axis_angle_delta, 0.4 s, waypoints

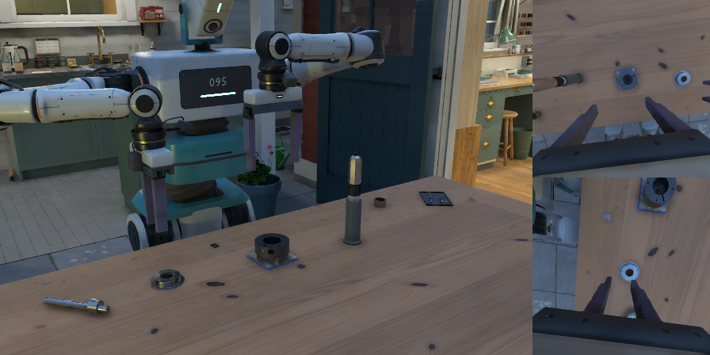R 334 -255 129, 1 0 -100, 100 0 1, 44. L 361 27 225, -1 0 -100, 0 -100 0, 110. Base. Camera 1305 -592 540, -81 51 -30, 54 84 -1

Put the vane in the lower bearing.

right position: -5.3 1.6 -5.6; rotation: 0.67 0.54 0.51 1.6
left position: 2.6 0.9 -8.2; rotation: -0.15 -0.70 0.70 0.3
base: 0.0 0.0 0.0
